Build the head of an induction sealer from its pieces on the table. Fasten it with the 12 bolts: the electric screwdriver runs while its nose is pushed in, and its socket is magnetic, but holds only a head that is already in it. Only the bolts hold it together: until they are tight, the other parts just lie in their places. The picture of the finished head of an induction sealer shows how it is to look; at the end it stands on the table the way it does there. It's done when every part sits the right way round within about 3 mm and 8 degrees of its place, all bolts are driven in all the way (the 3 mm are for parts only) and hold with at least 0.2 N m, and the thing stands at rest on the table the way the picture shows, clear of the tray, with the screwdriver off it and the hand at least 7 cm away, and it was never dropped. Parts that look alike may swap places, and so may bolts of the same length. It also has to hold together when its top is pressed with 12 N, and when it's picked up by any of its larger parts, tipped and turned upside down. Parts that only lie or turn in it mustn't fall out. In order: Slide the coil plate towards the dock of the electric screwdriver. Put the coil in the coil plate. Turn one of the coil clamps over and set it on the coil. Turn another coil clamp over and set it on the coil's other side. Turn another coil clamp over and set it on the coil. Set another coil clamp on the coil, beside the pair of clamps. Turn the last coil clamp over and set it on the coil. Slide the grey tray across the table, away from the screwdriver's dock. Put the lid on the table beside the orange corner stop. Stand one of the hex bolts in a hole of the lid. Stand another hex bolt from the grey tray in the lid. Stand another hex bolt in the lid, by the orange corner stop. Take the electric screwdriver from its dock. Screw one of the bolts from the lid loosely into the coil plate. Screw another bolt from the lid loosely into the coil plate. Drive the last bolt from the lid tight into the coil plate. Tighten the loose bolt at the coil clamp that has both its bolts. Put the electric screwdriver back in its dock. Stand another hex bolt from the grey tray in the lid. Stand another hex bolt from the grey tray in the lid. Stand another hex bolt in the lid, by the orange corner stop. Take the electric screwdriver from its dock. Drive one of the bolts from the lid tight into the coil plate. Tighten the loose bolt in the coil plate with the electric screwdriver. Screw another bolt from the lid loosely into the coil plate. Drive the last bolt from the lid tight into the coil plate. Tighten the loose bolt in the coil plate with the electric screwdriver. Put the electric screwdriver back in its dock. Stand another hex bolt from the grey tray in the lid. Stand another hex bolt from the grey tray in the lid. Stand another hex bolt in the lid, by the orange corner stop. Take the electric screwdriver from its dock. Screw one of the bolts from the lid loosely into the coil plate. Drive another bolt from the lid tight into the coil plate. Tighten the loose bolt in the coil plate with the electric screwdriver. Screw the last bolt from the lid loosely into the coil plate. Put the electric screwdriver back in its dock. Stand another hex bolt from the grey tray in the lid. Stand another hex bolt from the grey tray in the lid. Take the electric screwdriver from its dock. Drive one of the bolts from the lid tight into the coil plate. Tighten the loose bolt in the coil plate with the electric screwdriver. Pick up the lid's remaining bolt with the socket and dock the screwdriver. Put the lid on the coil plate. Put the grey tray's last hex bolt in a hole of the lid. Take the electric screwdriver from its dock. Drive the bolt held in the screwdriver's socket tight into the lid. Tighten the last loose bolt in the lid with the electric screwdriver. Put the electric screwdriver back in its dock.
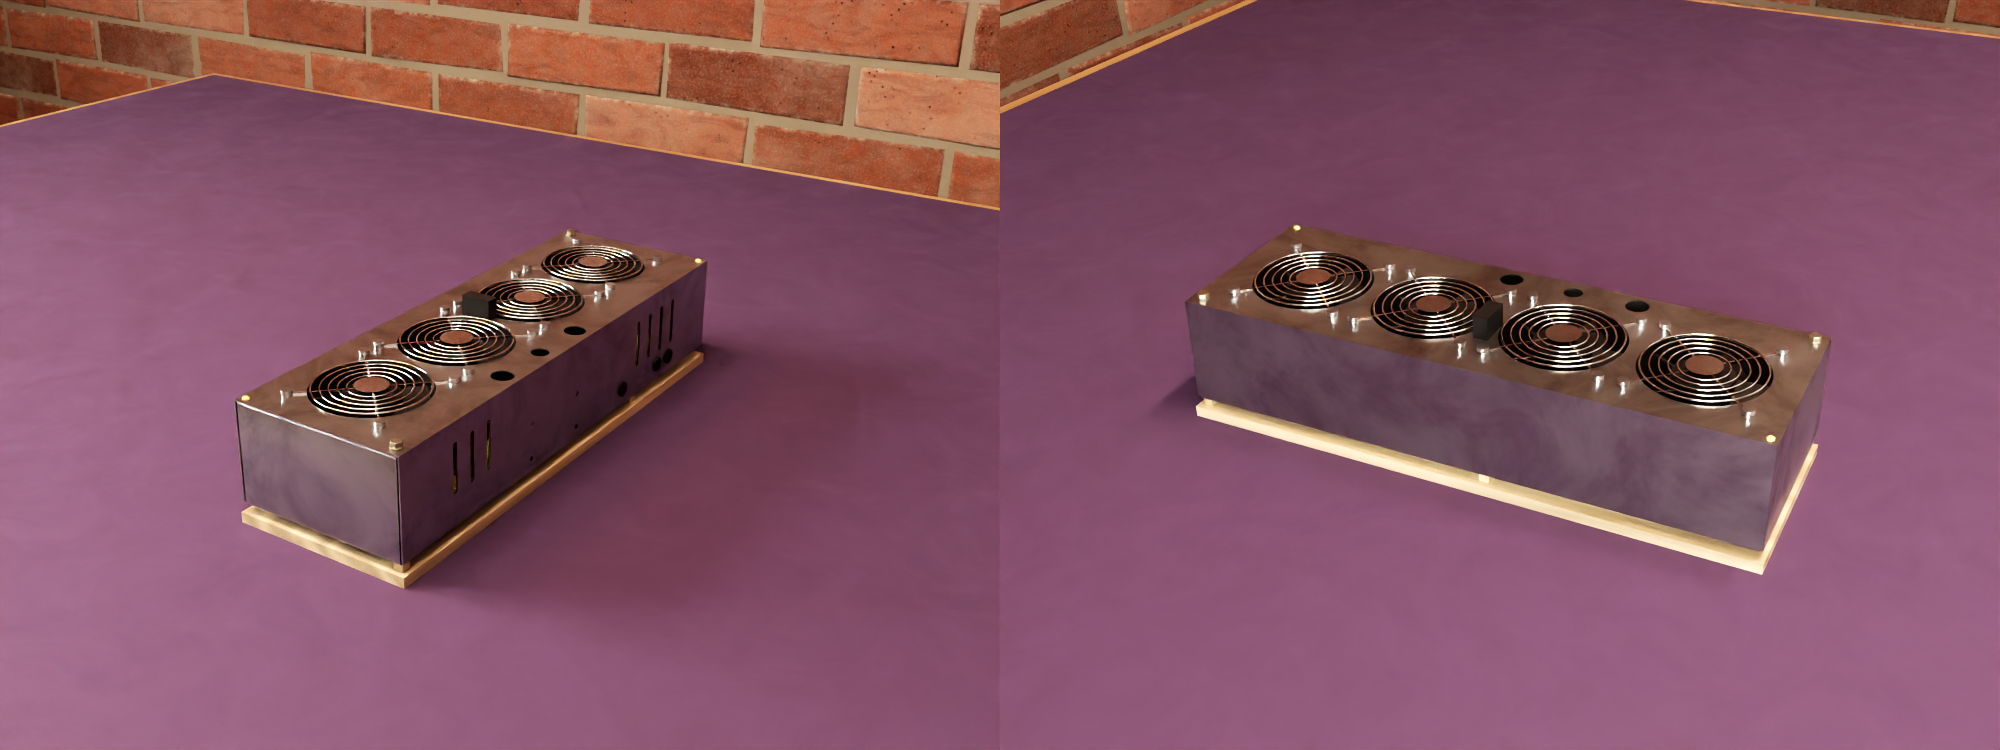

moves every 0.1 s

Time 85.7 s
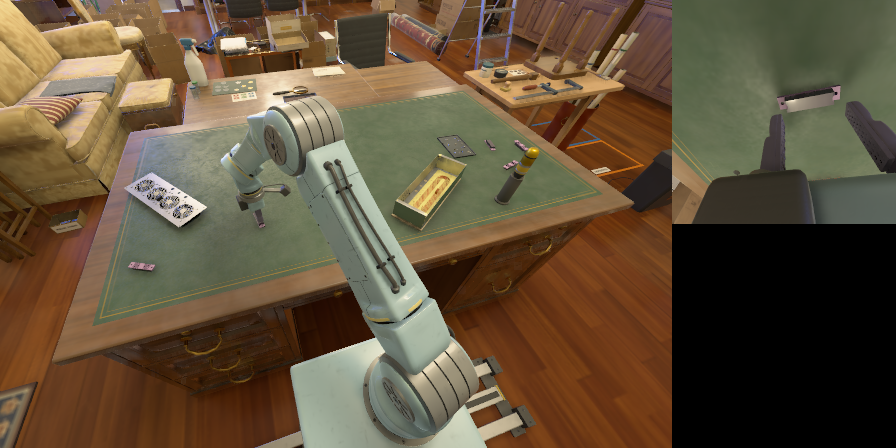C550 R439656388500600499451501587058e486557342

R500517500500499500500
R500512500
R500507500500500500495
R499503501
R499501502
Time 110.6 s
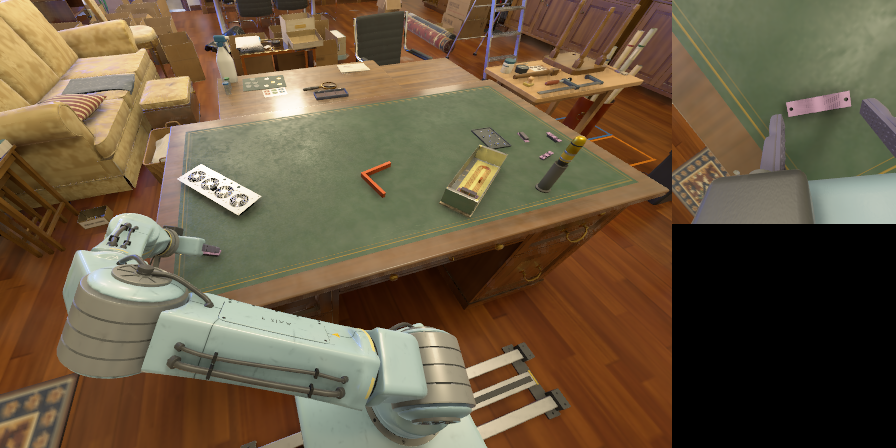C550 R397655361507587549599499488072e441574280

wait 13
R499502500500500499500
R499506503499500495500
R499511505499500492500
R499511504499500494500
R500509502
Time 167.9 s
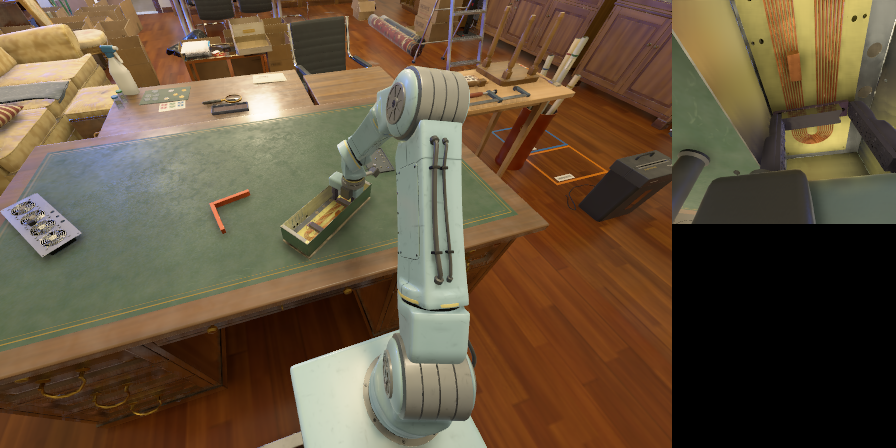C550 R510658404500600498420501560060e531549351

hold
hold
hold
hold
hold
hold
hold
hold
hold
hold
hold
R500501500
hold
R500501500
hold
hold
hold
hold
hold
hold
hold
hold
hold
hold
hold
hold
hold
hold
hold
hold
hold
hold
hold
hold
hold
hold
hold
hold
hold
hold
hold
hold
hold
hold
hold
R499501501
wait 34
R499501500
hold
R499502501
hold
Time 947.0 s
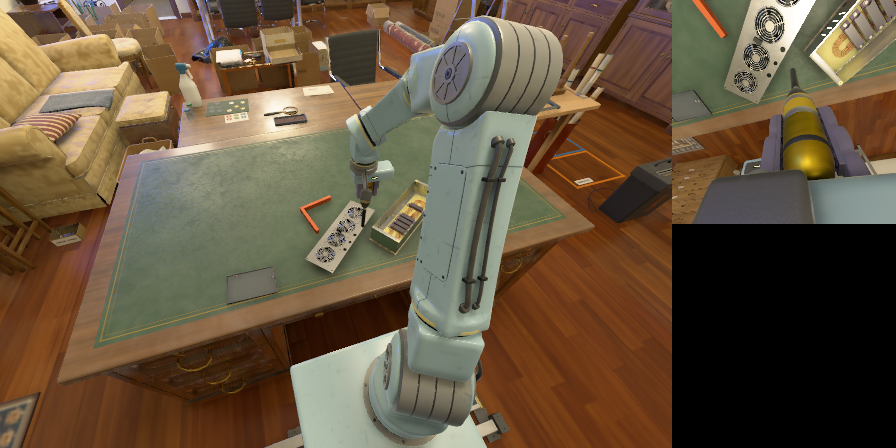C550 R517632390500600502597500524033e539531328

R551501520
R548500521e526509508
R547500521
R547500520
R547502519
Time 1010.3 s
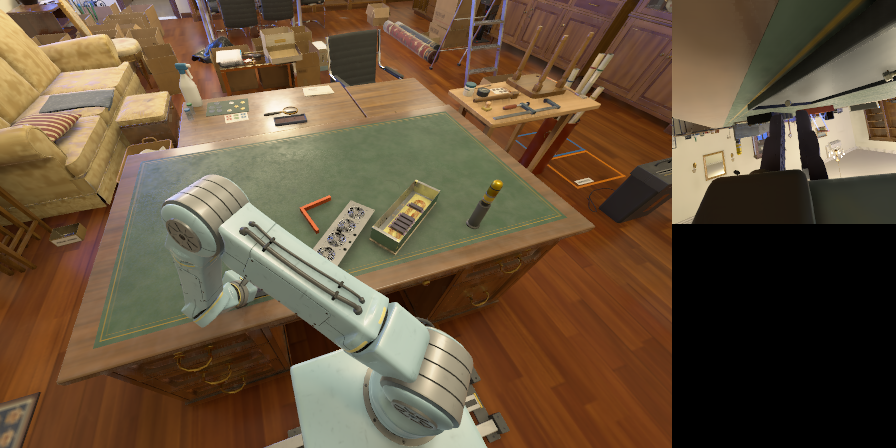C550 R445686350544566561419500559012e451576319

R505508507
R503504505
hold
hold
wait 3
R500501500
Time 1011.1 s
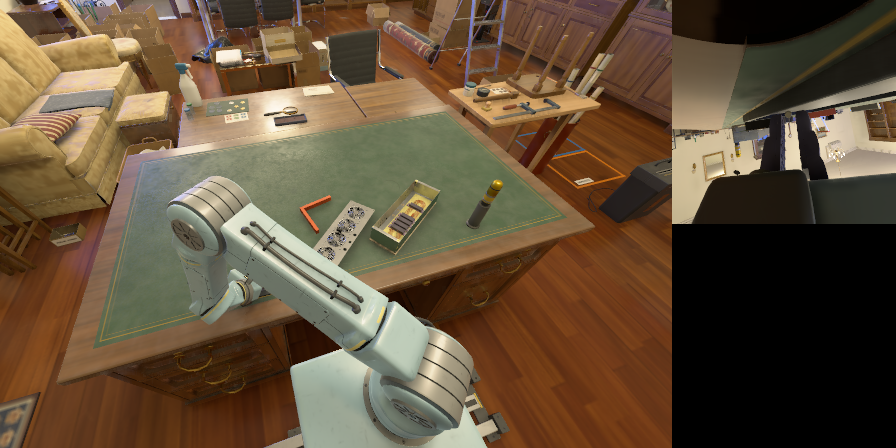C550 R447688352544566561419500559012e451577321

R499502500
hold
R500500500
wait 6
R500500499
R500500500
R499500500499500500488
hold
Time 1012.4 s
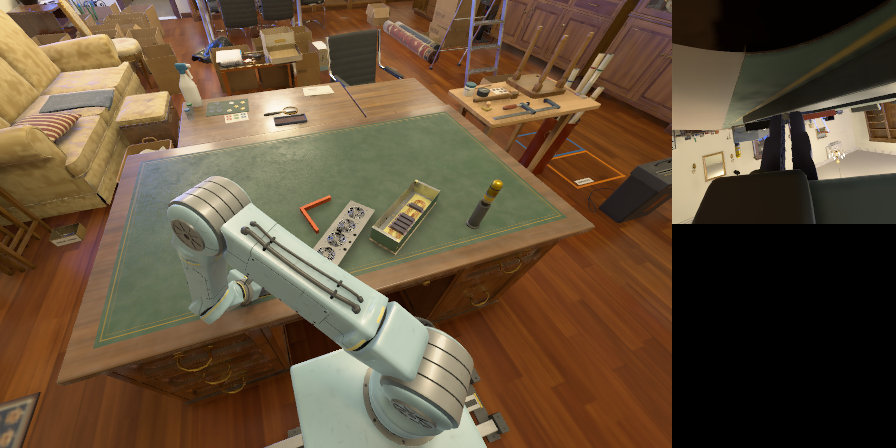C550 R446688352544567560419501559006e451577321

hold
hold
hold
hold
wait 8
R500498501
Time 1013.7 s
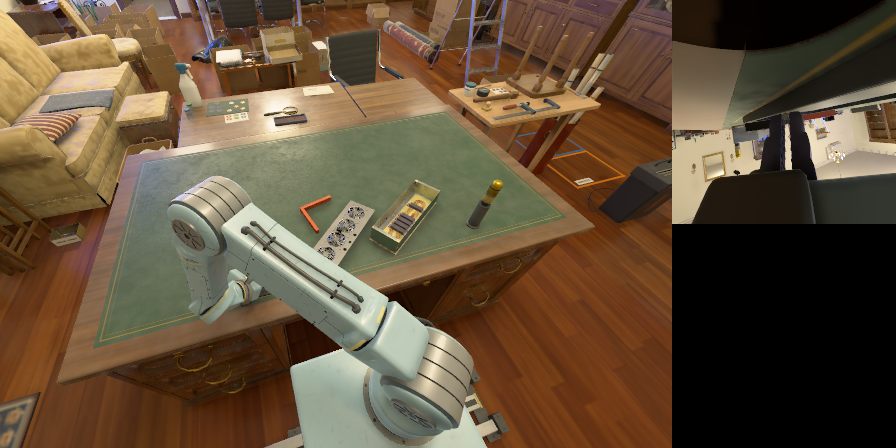C550 R446688352544567560419501559006e451577321

R501494501
R505487501498501501500
R511482502496502503500
R522480504491505507500
R533481506487508511500
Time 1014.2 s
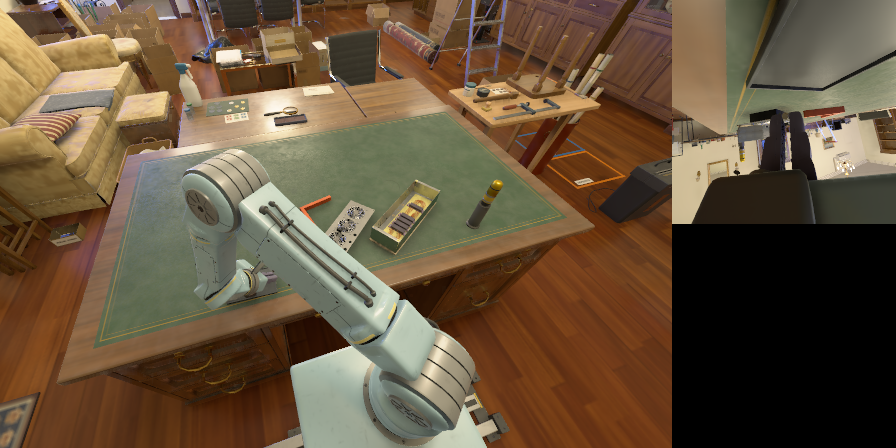C550 R451681353543573554421501561006e459568325

R541486510484509514500
R545493510482510516500
R545499510482510517500
R543502510483510518500
R542504509484510518500e563489527
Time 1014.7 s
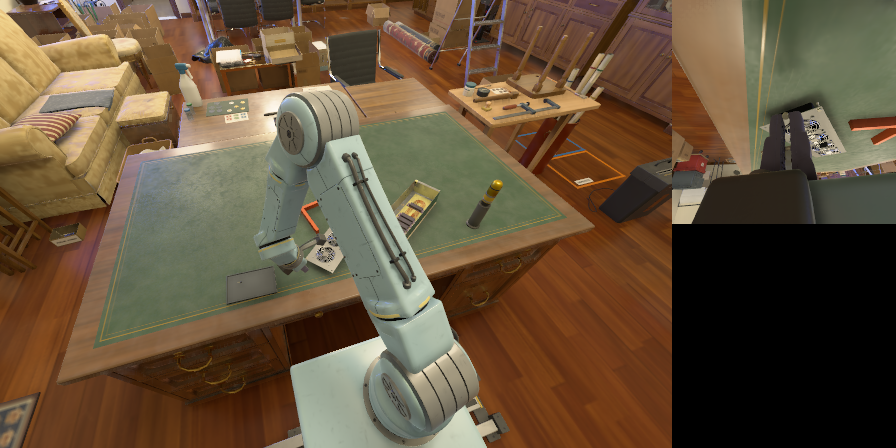C550 R474678358525595521433501574006e491554343

R541504509485510519500e560492522
R538503508486509518500e558496519
R533502507489508516500
R529501507491507513500e562505516
R525500506492506511500
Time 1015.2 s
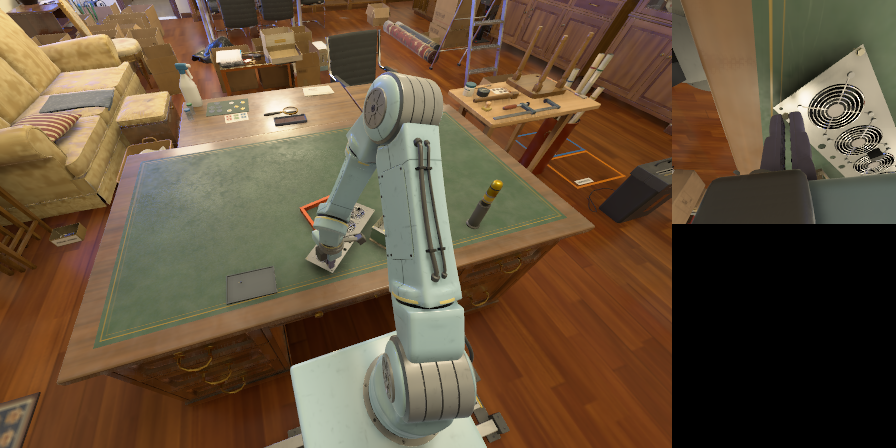C550 R495679362494600495446501584006e523552353

R520500506494504510500
R514501504496503507500
hold
hold
hold
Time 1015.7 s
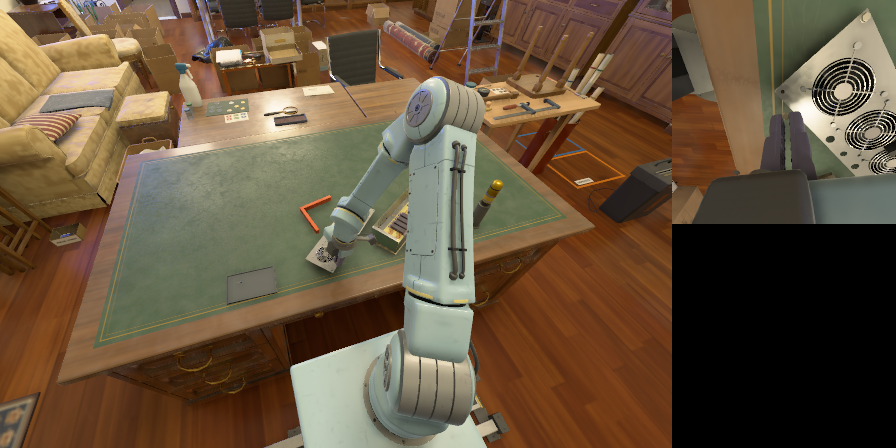C550 R499679363486599490449501586006e541556356

hold
hold
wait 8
R497502497
R494504495
R492506493
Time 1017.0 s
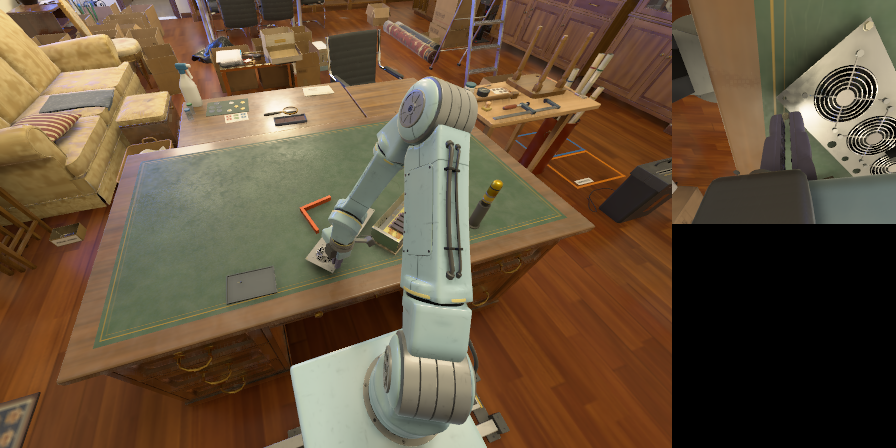C550 R497680362486599490449501586006e538556356

R492507493
R494506495
R498504497
R500502499
R500502500
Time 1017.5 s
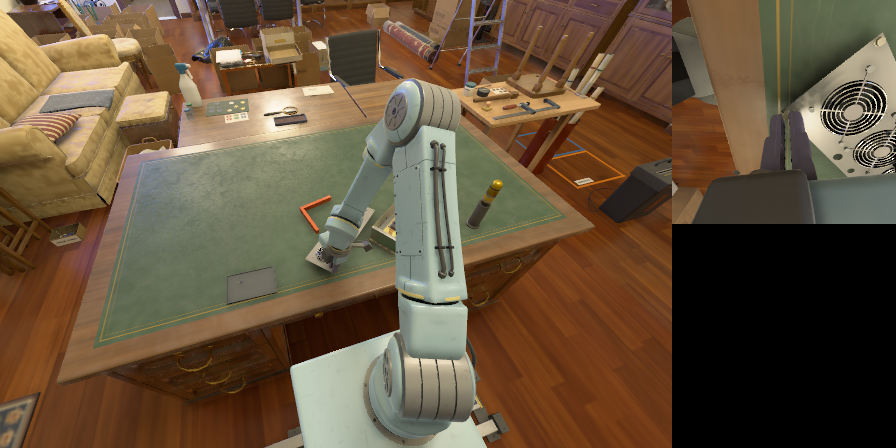C550 R496683360486599490449501586006e532557357

hold
R500501500
R500501501
hold
R500501501
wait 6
R500500500
R500499499
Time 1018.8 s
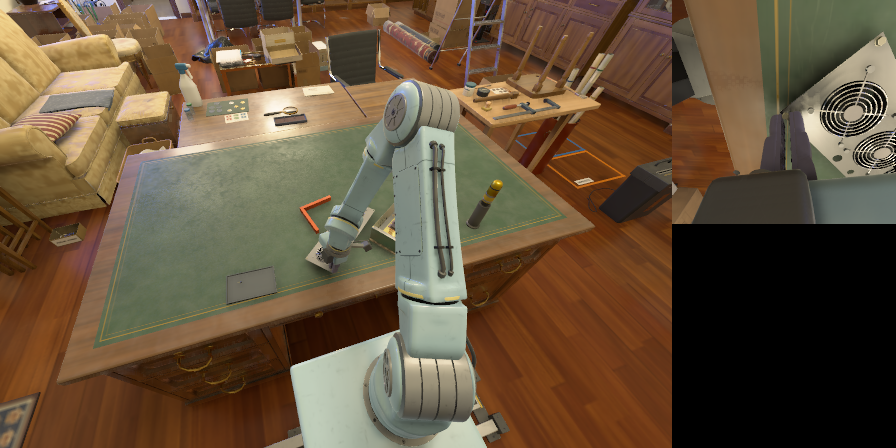C550 R496683360486599490449501586006e532557358

R499498499
hold
hold
R500501500
R500502500
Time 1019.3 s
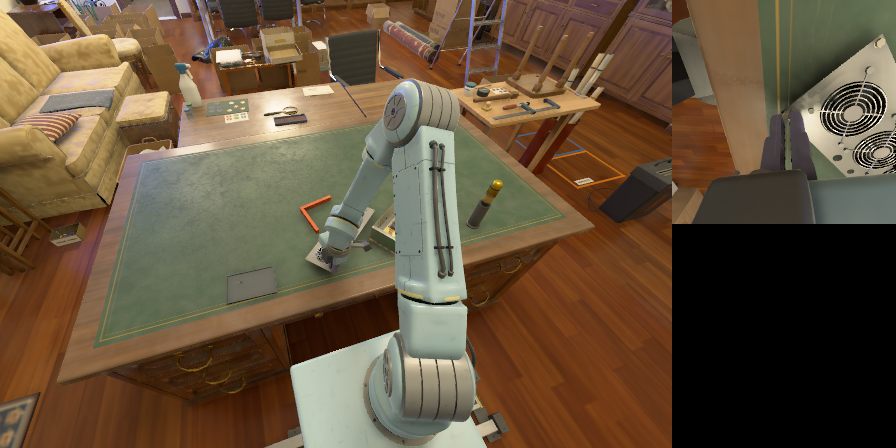C550 R495683360486599490449501586006e532557357

R499502500
hold
R499502500
R500502501
hold
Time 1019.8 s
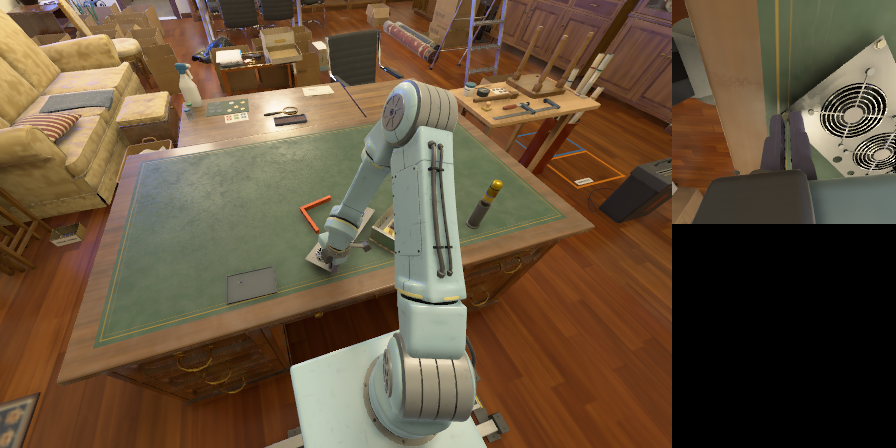C550 R495683360486599490449501586006e531557358

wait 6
R500500500
R500499500
R501498499
R502499500
hold
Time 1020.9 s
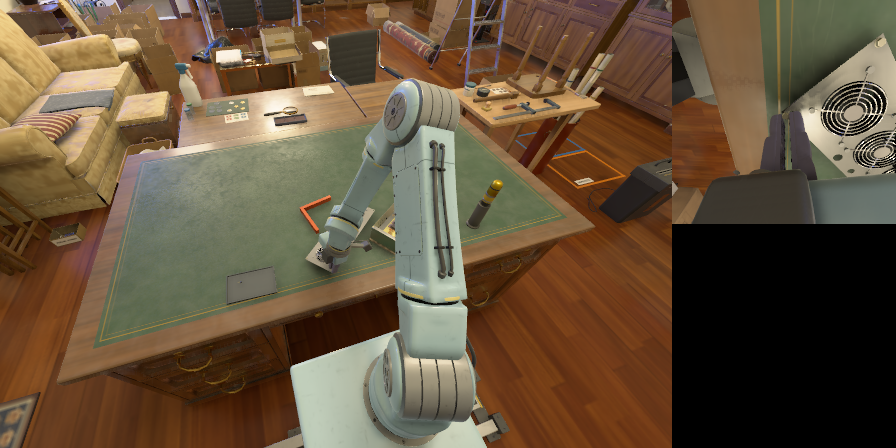C550 R495683360486599490449501586006e532557357

R500501500
hold
R500501500
hold
R500501500
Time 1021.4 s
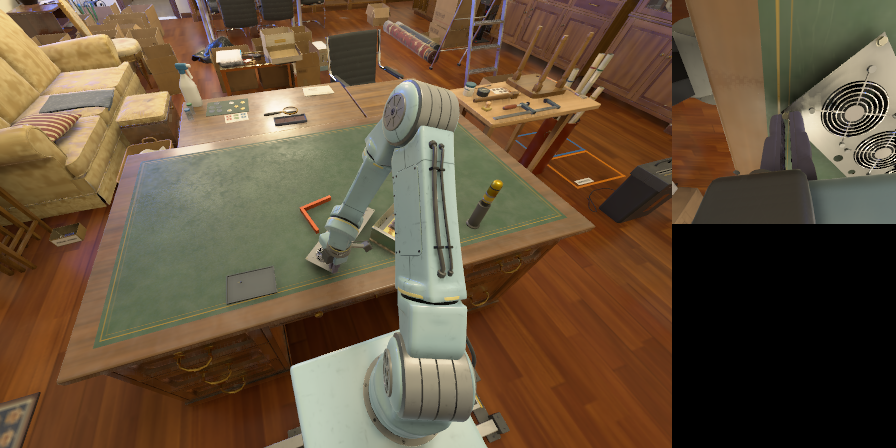C550 R496683360486599490449501586006e532557357

R500501500
hold
hold
hold
hold
hold
hold
R500502501
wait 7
R500499499
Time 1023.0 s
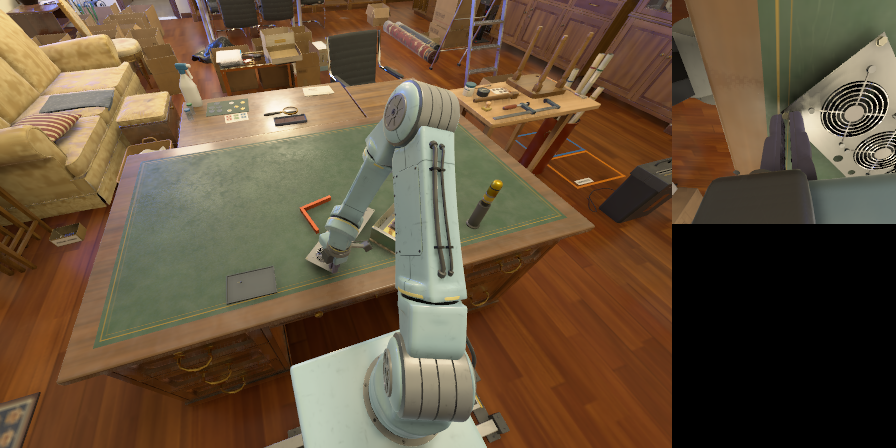C550 R496683360486599490449501586006e532557358

R500498499
R499498501
R499499502
R499500502
R500501501
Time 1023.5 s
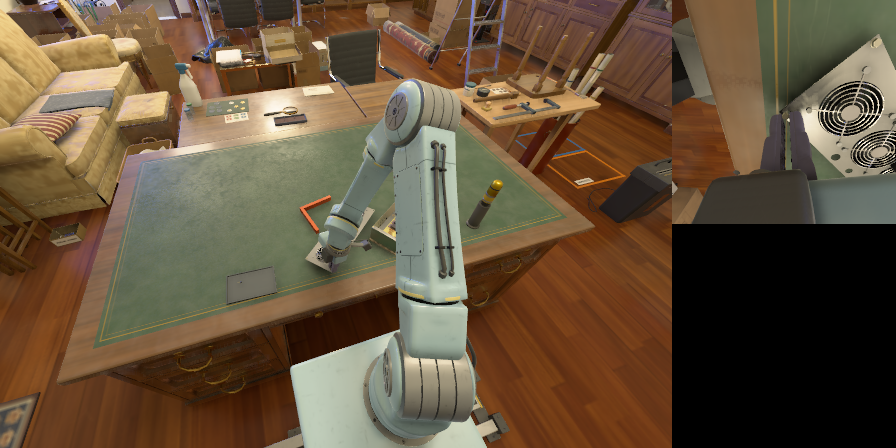C550 R495683361486599490449501586006e532557357

R500502501
hold
R500501500
R500501500
hold
R500501500
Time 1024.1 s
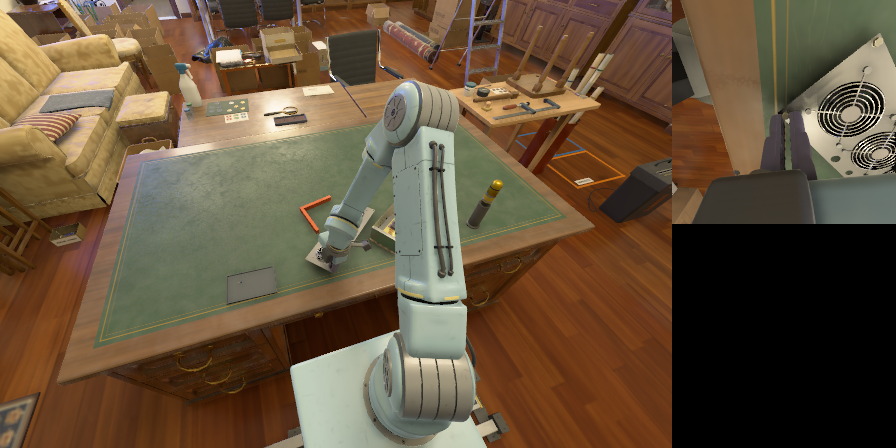C550 R495684361486599490449501586006e532558358

hold
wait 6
R500501500
R500501501500500500515
R500501501500500500506
hold
